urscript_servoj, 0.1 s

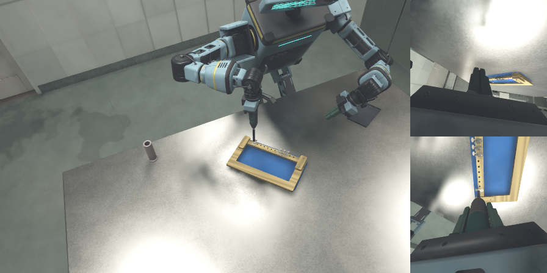R joints 148 69 -108 120 102 -91 1, 433 -336 183, 1 1 -100, 75 -66 0, 36. L joints 87 25 -56 92 95 -82 126, 488 10 84, -25 -64 -72, 93 -36 -1, 2. Torso joints 349. Base. Camera 1320 -745 1197, -65 14 -75, 33 93 -12
servoj([2.5767, 1.2045, -1.8864, 2.0922, 1.7745, -1.5804, 0.0131]) # right
rq_move(171) # right
servoj([1.5187, 0.4285, -0.9717, 1.6133, 1.6507, -1.4353, 2.2021]) # left
rq_move(251) # left
set_torso([0.349])
set_base([0.000, 0.000, 0.0000])

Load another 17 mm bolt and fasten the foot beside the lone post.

servoj([2.5781, 1.2052, -1.8851, 2.0921, 1.7762, -1.5821, 0.0125]) # right
rq_move(255) # right
servoj([1.4198, 0.3199, -0.8889, 1.5081, 1.7627, -1.3326, 2.0798]) # left
rq_move(254) # left
